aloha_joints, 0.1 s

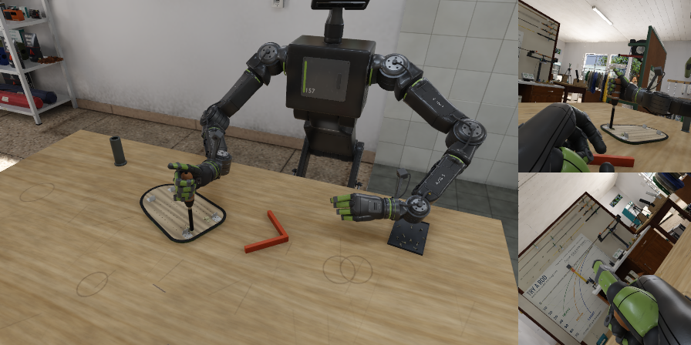R joints 43 31 -52 80 128 37 6, 707 -188 198, 81 58 7, 56 -81 14, 0, tips 66 95 80, 21 40 77, 5 34 70, -11 35 72, -29 49 76. L joints 51 54 -80 80 1 50 106, 469 141 89, -21 -88 -43, -74 43 -52, 3, tips 18 -34 107, 18 -60 108, 6 -44 74, -10 -40 66, -22 -39 60. Torso joints 364. Base. Camera 1330 256 728, -78 -32 -54, -38 93 0
[0.896, 0.943, -1.392, 1.388, 0.012, 0.877, 1.855, 0.03, 0.018, -0.034, 0.107, 0.018, -0.060, 0.108, 0.006, -0.044, 0.074, -0.010, -0.040, 0.066, -0.022, -0.039, 0.060, 0.750, 0.542, -0.899, 1.389, 2.228, 0.639, 0.099, 0.00, 0.066, 0.095, 0.080, 0.021, 0.040, 0.077, 0.005, 0.034, 0.070, -0.011, 0.035, 0.072, -0.029, 0.049, 0.076, 0.364, 0.000, 0.000, 0.000]

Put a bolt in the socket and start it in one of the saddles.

[0.897, 0.941, -1.392, 1.385, 0.011, 0.878, 1.856, 0.03, 0.018, -0.034, 0.107, 0.018, -0.060, 0.108, 0.006, -0.043, 0.074, -0.010, -0.041, 0.065, -0.021, -0.039, 0.060, 0.738, 0.533, -0.893, 1.371, 2.190, 0.633, 0.136, 0.00, 0.064, 0.095, 0.081, 0.021, 0.040, 0.073, 0.005, 0.036, 0.066, -0.011, 0.036, 0.069, -0.029, 0.049, 0.076, 0.364, 0.000, 0.000, 0.000]
